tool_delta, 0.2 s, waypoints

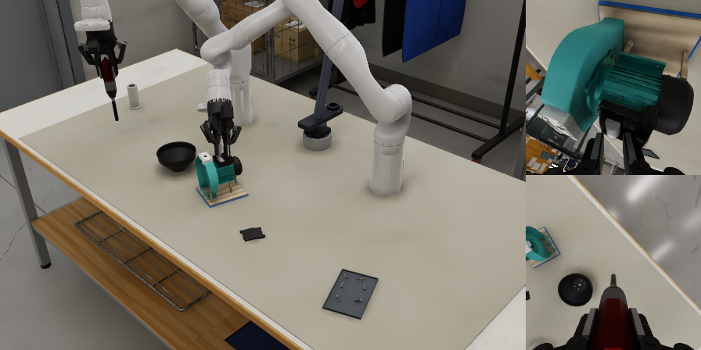R -465 692 1642, 0 100 1, -100 0 1, 30. L -158 946 1610, 5 68 -73, 83 37 41, 19. Camera 1095, -2 54 84, 100 4 0

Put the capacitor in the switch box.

R500500499500500500489 L497500496500500500500
